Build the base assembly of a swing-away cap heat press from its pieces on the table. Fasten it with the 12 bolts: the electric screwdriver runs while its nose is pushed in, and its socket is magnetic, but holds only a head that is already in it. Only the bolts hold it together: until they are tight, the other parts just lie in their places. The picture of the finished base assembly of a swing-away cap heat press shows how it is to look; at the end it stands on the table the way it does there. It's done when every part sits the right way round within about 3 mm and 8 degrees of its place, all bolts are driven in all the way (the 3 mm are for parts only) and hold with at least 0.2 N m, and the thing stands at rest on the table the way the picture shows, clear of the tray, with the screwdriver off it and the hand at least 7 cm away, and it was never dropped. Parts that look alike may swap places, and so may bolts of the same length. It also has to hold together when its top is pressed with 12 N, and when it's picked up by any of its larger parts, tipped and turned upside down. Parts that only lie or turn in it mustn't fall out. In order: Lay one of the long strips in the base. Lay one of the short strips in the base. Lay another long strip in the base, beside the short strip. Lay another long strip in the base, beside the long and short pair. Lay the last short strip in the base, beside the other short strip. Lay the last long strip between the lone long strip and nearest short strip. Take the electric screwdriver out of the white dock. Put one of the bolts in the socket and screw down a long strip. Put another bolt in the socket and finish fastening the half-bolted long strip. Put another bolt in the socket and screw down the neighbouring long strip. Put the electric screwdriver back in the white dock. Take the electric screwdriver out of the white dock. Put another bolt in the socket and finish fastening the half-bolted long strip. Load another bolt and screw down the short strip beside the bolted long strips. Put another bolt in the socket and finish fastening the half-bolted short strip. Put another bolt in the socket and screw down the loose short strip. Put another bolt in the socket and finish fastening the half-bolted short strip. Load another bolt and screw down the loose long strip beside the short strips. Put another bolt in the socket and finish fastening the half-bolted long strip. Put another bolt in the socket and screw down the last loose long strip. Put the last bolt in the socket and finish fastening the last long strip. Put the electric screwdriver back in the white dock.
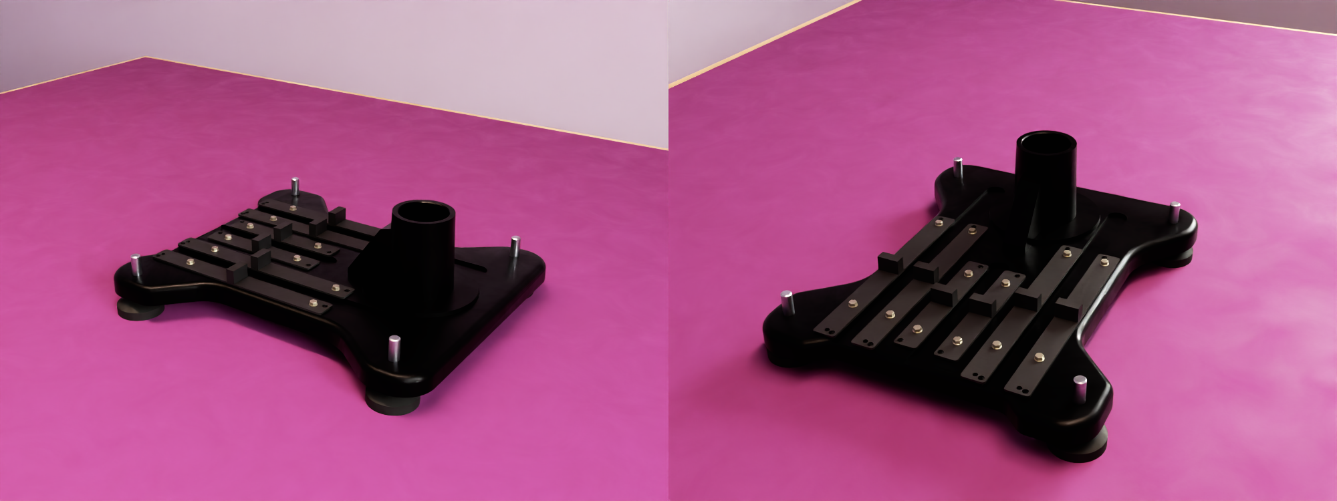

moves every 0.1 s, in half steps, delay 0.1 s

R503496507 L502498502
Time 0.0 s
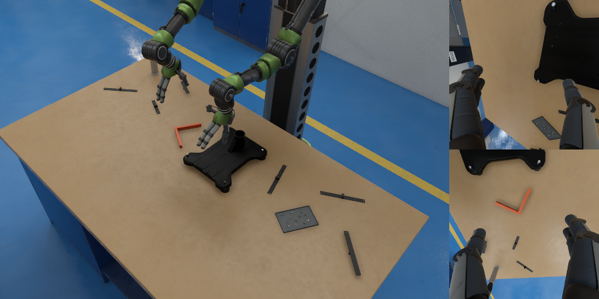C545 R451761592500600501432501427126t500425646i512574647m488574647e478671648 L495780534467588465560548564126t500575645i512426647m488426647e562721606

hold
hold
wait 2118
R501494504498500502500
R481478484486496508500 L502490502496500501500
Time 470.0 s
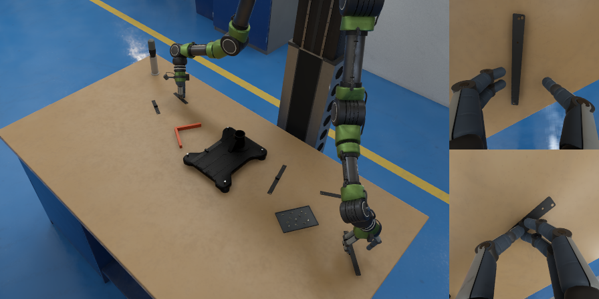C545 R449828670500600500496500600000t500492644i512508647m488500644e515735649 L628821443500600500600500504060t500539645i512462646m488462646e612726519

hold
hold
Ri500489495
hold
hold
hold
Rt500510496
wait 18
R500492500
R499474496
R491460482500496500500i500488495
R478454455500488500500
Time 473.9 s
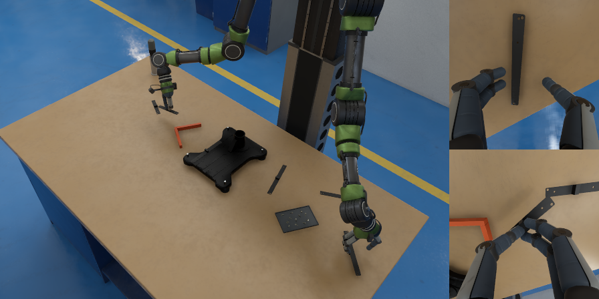C545 R438814627501600501463499593000t500492645i512508647m488500644e514735640 L628821443500600500600500504060t500539645i512462646m488462646e612726519

R523486380498468500500
R531484382496468499500
R539484383498466500500
R544484386498466502500
R550484387498464502500
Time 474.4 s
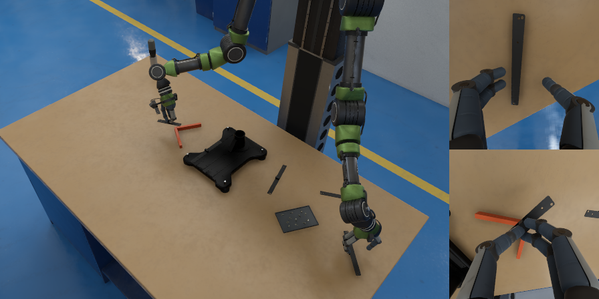C545 R443811600501600501442500581000t500492645i512508647m488500644e513735635 L628821443500600500600500504060t500539645i512462646m488462646e612726519

R555486390498464500500i500488494
R561488396498462500500
R568490401498462500500
R574490408498462500500
R577490415498462500500
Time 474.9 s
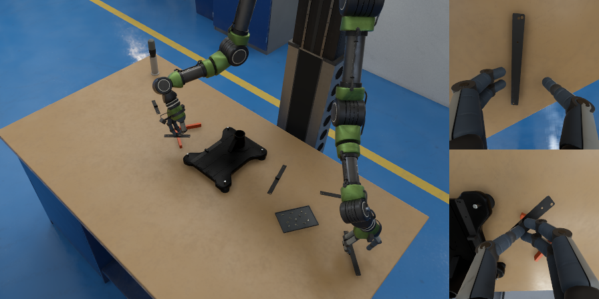C545 R455808576500600501421499562000t500492645i512508646m488500644e514735629 L628821443500600500600500504060t500539645i512462646m488462646e612726519

R578492421498462500500
R579494427500462500500
R579494436500462500500
R578494444498462500500
R576494451498462498500
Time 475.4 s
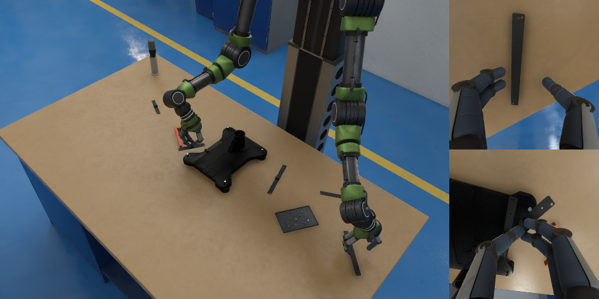C545 R472807558499600501407498536000t500492645i512508646m488500644e517734624 L628821443500600500600500504060t500539645i512462646m488462646e612726519

R573498461498462498500
R567500470500462500500
R561504479500462500500
R556506484500462498500
R553508490498464498500
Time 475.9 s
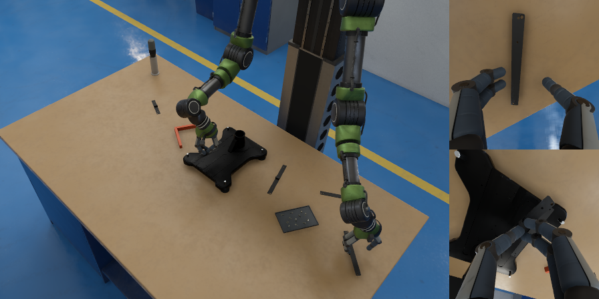C545 R488807549499600501400498507000t500492645i512508646m488500644e519734620 L628821443500600500600500504060t500539645i512462646m488462646e612726519

R546512494498466498500
R537516497498472498500
R527520499500478498500
R516526501
R508524501500494498500
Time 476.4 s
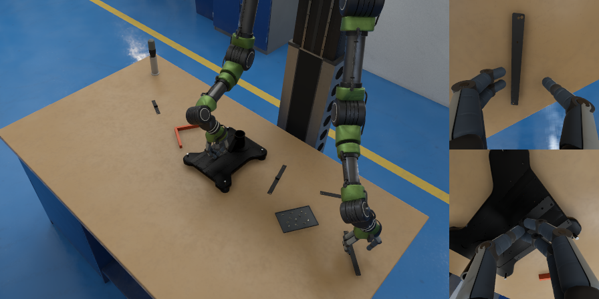C545 R497810547500600500401500483000t500492645i512508646m488500644e520734617 L628821443500600500600500504060t500539645i512462646m488462646e612726519

hold
hold
R499500504
hold
hold
hold
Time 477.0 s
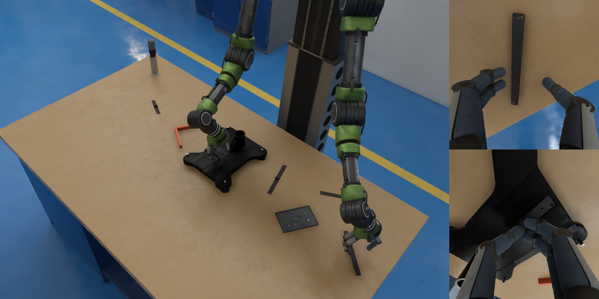C545 R498813547501600501402501481000t500492645i512508646m488500644e520733616 L628821443500600500600500504060t500539645i512462646m488462646e612726519

hold
hold
hold
hold
hold
hold
hold
Ri500488495
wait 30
Ri500487494
hold
hold
hold
hold
hold
hold
hold
hold
hold
hold
hold
hold
hold
hold
hold
hold
hold
hold
hold
hold
hold
Rt500508497
hold
hold
Rt500509496
hold
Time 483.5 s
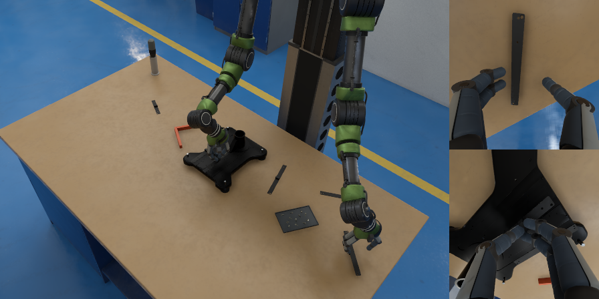C545 R498813547501600501402501481000t500492645i512508646m488500644e520733616 L628821443500600500600500504060t500539645i512462646m488462646e612726519

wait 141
R500500502500500502500
R500504502497502504500
R502508500
R502510500495504503500
R500512500495504503500
R500512502
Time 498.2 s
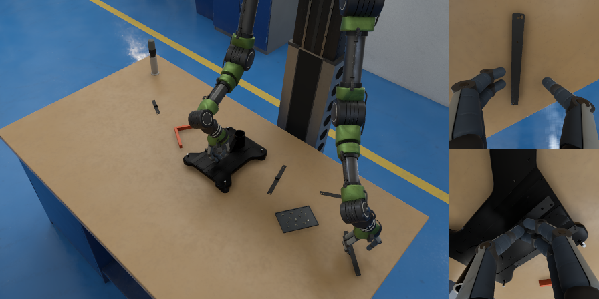C545 R498814546499600499402499482000t500492645i512508646m488500644e521734617 L628821443500600500600500504060t500539645i512462646m488462646e612726519

R500512502
R500512502
R500512502
R500510502
R500508502
